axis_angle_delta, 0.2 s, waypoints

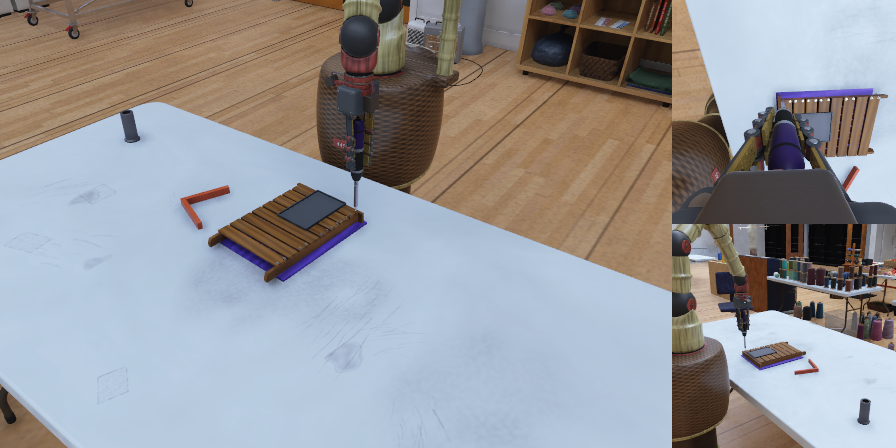R 447 225 186, 2 2 -100, 100 -7 2, 29. Base. Camera 1415 891 828, -65 -49 -58, -60 80 0

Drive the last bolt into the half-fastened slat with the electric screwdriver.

position: 0.1 0.0 -0.2; rotation: -1.00 0.00 -0.10 0.2; gripper: 0.0
